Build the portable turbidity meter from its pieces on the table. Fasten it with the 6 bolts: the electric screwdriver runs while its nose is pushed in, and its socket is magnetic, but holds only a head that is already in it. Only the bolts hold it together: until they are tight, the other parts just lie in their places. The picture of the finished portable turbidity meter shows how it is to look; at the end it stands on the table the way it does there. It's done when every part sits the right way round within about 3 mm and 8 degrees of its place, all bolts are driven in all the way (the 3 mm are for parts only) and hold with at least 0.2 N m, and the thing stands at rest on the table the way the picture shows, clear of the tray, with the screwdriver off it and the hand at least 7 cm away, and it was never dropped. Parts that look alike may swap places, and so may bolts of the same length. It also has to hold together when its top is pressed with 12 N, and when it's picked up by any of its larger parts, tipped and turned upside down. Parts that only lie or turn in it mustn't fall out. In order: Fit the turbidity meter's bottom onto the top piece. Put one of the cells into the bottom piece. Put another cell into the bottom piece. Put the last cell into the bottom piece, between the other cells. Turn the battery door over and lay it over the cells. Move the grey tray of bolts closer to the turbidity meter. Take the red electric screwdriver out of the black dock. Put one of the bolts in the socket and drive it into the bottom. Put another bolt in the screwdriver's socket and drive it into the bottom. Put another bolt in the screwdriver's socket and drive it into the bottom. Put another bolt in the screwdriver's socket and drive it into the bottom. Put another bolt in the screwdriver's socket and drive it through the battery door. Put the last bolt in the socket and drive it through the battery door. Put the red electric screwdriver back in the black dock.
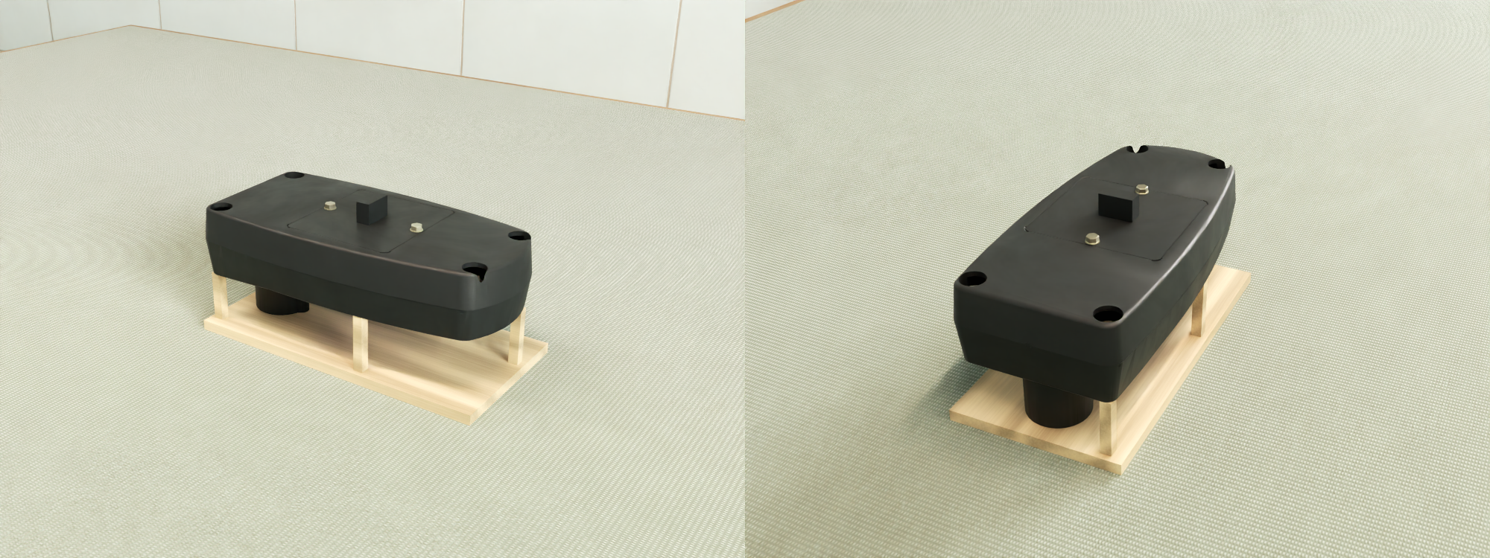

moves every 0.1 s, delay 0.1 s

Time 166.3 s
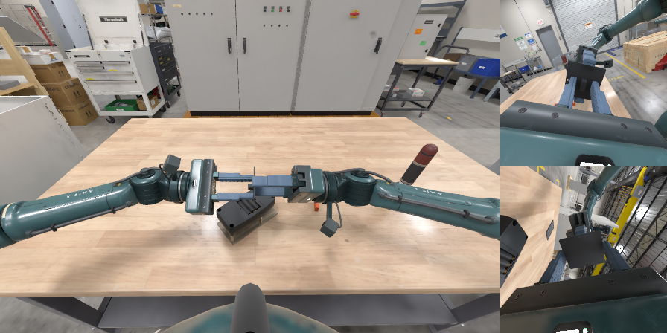C539 R497569321400501501499414449069e616557278 L499567320600496496499547412028e381561281 E500539

hold
hold
L500500500
hold
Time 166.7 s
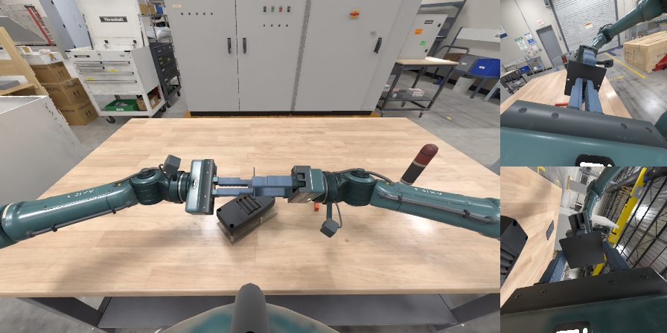C539 R497569321400501500499414449069e616557278 L499567320600496497499547412007e381562281 E500539

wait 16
R500500500500500500518
hold
hold
R500500500
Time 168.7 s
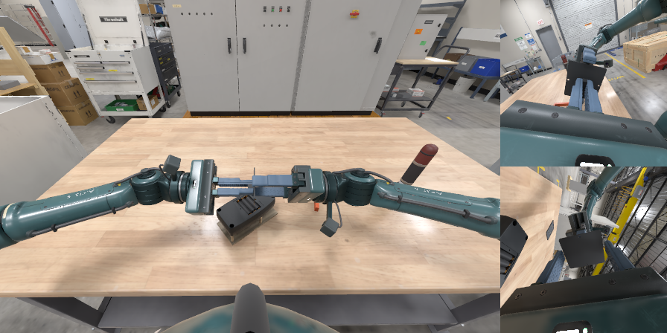C539 R497569321400501500499414449080e616557278 L499567320600496496499547412007e381562281 E500539

hold
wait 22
R501500500 L498500500
R507500500 L494500500
R515499500 L489499500
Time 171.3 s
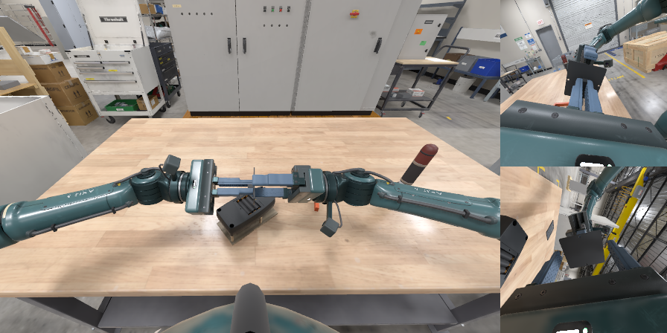C539 R497569321400501500499414449087e616557278 L499567320600496496499547412007e381561281 E500539

R525499499 L487498501500501504500
R532497499500500496500 L489499503500503509500
R531488502500500486500e515472483 L496501506501505519500e501470512
R526479506500500476500 L502504509502507527500e510464522
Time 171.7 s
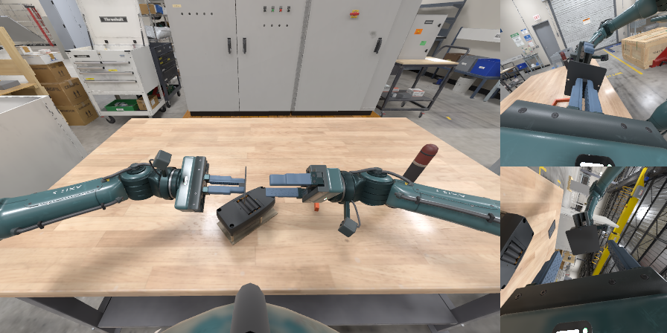C539 R507568321400503501497414449087e621553271 L494567321600502494494547412007e379557280 E500539

R528479509500500469500e506457494 L505508511503507531500
R536485512500500466500 L505514514504507533500
R544491515499500463500 L505519517505508536500
R549494517499500460500 L503522521506508538500
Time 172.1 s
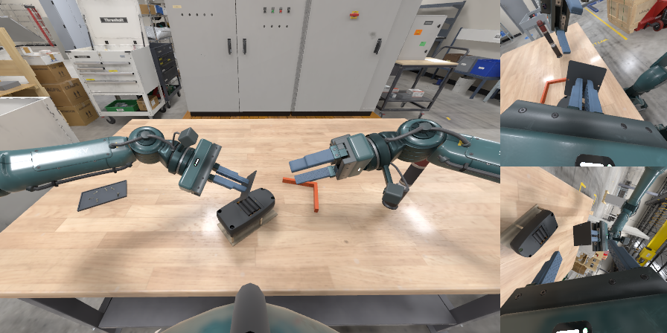C539 R521562324410544500462423449087e624538267 L496572326588545485465542417007e386541291 E500539

R552495518500500458500e487465513 L502524522509509539500
R553496517500500458500 L502527522510509539500
R550496515499500459500 L502530519511509537500
R545498513499500461500 L500533517512509535500e565478515
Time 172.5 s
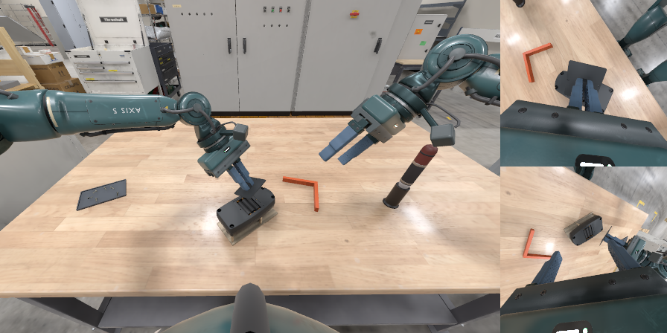C539 R545559331451587500424458450087e620523272 L498581335547587485435522427007e409522304 E500539

R534499509499500467500e480476514 L499531513510507528500
R521499505499499477500 L499522507507505519500
R509500502500499487500 L499513503504503510500
R503501500
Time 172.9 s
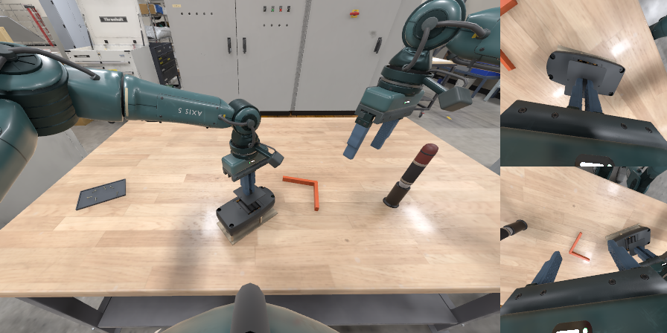C539 R561557335497600499413497451087e612512278 L499593340505600496423501437007e432516309 E500539

L501502499
L501501499500500500500
hold
L500500500
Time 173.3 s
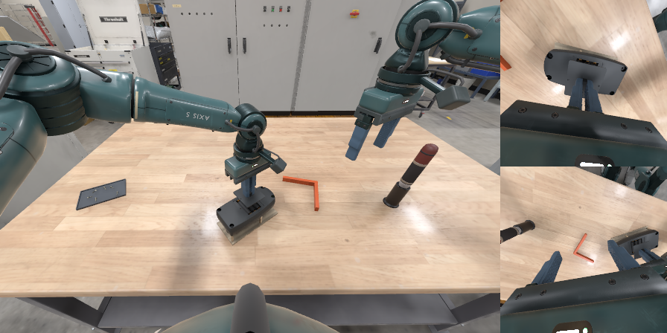C539 R562558335501600499413501451087e611512278 L499595341502600498422500437007e434516309 E500539

hold
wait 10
L500505500502501500500
L500511501503501500500
L499515501504501500500
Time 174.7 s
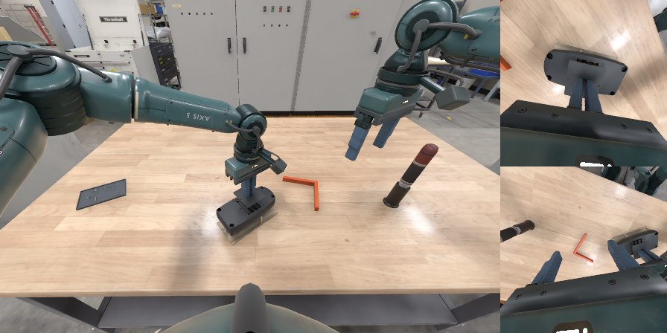C539 R562558335501600499413500451087e611512278 L499596341502600499422501438007e434516309 E500539

L499517501504500499500
L499514501
L500510501501500500500
L500506501
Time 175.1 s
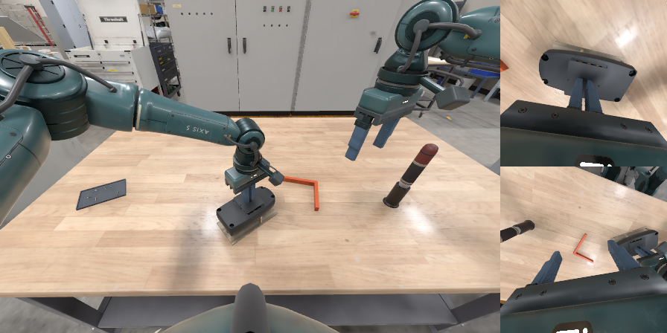C539 R562558335501600499413500451087e611512278 L498602341503600503421504438007e434518309 E500539

hold
L500500500
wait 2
L500500500
hold
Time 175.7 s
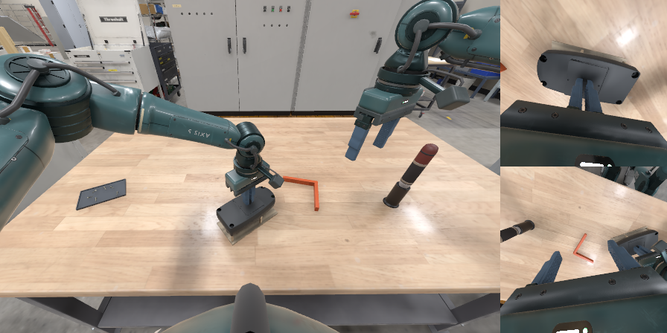C539 R562558335501600499413500451087e611512278 L498604341503600504421504438007e434519310 E500539

L500501500
L500502499
L501502499
L501502498
L502502497
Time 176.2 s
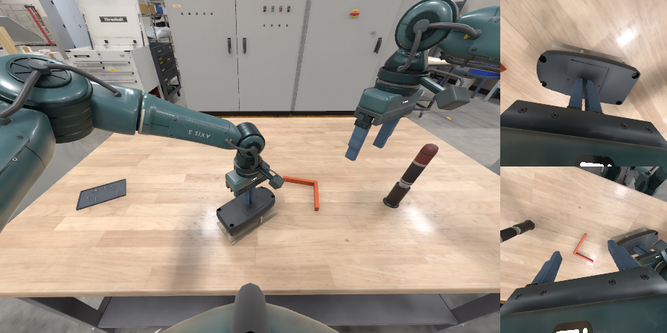C539 R562558335501600499413500451087e611512278 L499604341502600504421504438007e434519310 E500539

L502502497
L502502497
hold
L501501499
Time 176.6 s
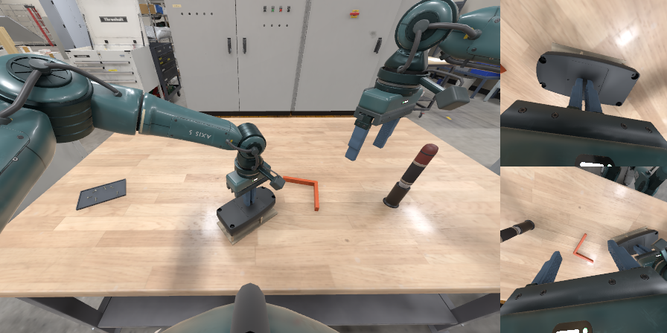C539 R562558335501600499413500451087e611512278 L499604340502600504421504438007e435519310 E500539

hold
L499501499
L499501498
L498501498
L497501498
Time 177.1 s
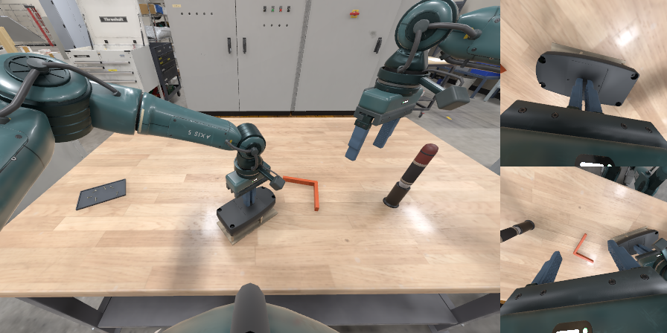C539 R562558335501600499413500451087e611512278 L499604340503600504422505438007e434519310 E500539

L497501497
L498502497
L499502498499500500500
L500502498498500500500
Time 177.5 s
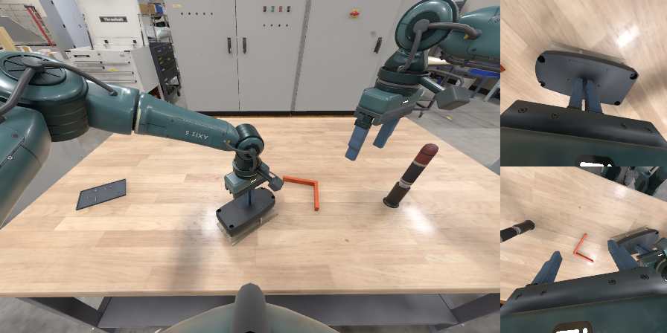C539 R562558335501600499413500451087e611512278 L498604340503600504421505438007e433519310 E500539

L500502498498500501500
L500502498498500501500
hold
L500502499498500500500
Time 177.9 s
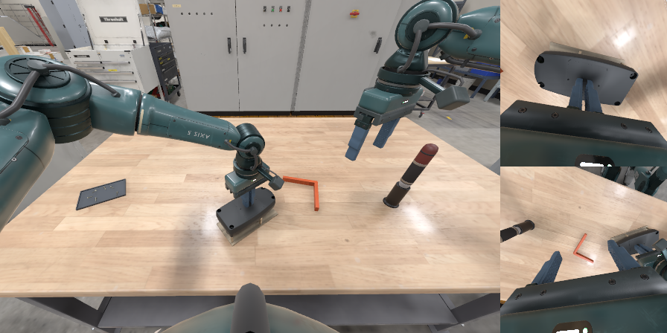C539 R562558335501600499413500451087e611512278 L498604339502600502421503438007e434519310 E500539

hold
hold
hold
hold
Le483536505
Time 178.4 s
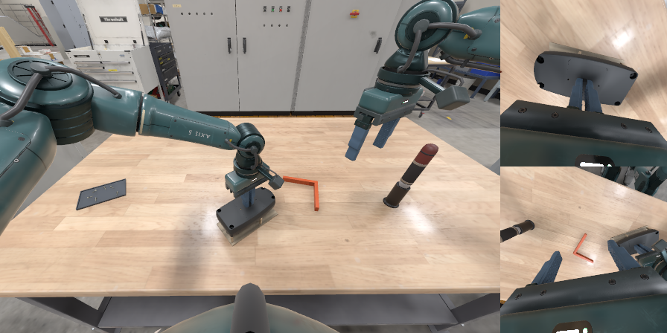C539 R562558335501600499413500451087e611512278 L498605340502600500421502438007e434520310 E500539

hold
L498502500
L500503498500499500500
L500504498
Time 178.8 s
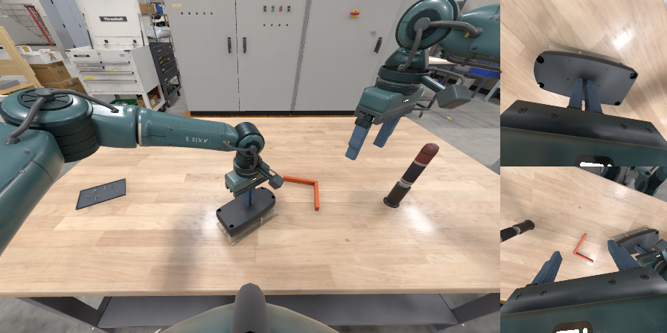C539 R562557335501600499413500451087e611512278 L498604339502600500421502438007e430529311 E500539

L499505498499498500500
L499506498
hold
L499506498500500501500
L499506498499502501500
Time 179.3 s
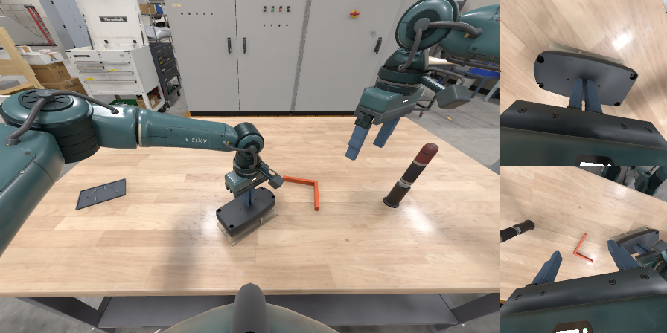C539 R562557335501600499413500451087e611512278 L498605340503600500422502437007e430529311 E500539

L499506498499503501500
L499506498500504501500
L499506498500503501500
L499506498499501501500
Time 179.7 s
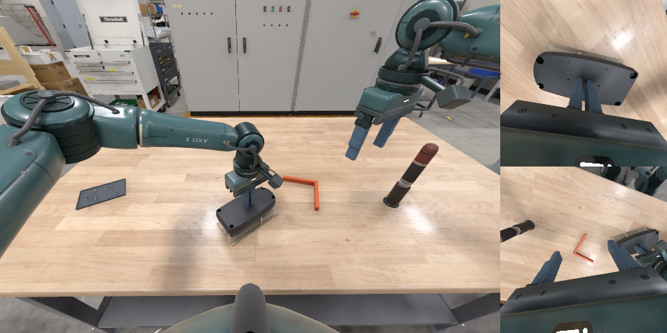C539 R562557335501600499413500451087e611512278 L498605340503600499421501439007e430529311 E500539

L499506498499499501500
L499506498499497501500
L499506499498497501500
L500506499498499500500
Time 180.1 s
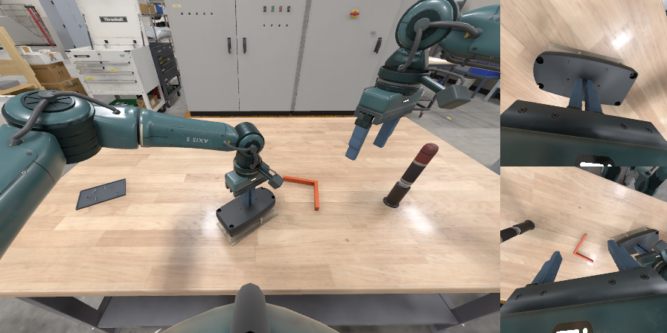C539 R562557335501600499413500451087e611512278 L498605340502600499421501438007e430529312 E500539

L500506499498501500500
hold
L500506500499501500500
hold
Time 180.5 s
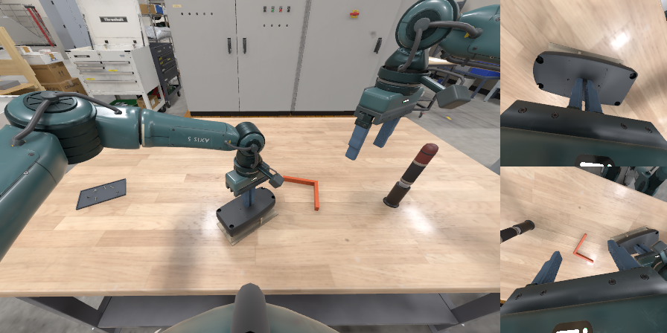C539 R562557335501600499413500451087e611512278 L498605340502600498421500438007e430530312 E500539

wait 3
Le493527502
hold
L499504500
L499501499499500500515
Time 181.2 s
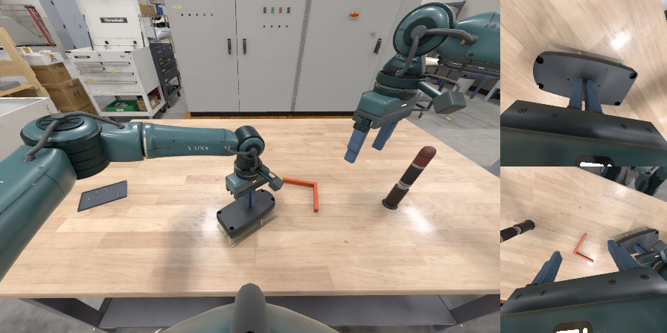C539 R562560336501600499413501451087e612513278 L498607340502600498421500438007e429538312 E500539

hold
hold
L501501501
hold
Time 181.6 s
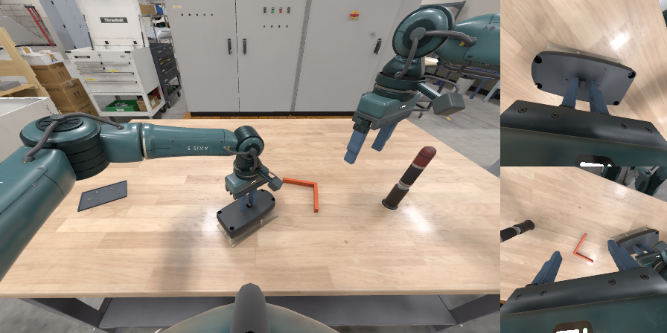C539 R562560335501600499413500451087e612513278 L498607339502600497421500438022e428538312 E500539

hold
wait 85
L500500500
L500496500
L499490500500500500540
